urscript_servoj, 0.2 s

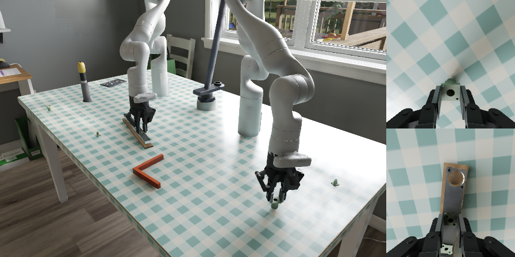R joints 59 50 22 80 -20 54 51, 441 82 817, 0 -1 -100, 99 -11 0, 19. L joints -27 45 35 101 -35 45 24, 375 687 807, 0 0 -100, 81 -59 0, 26. Camera 981 1032 1339, -59 -68 -44, -76 65 -1
servoj([1.0315, 0.8752, 0.3757, 1.3994, -0.3455, 0.9400, 0.8892]) # right
rq_move(200) # right
servoj([-0.4679, 0.7899, 0.6034, 1.7559, -0.6072, 0.7895, 0.4264]) # left
rq_move(179) # left

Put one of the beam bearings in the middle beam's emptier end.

servoj([1.0303, 0.8806, 0.3744, 1.3948, -0.3458, 0.9400, 0.8887]) # right
rq_move(255) # right
rq_move(254) # left
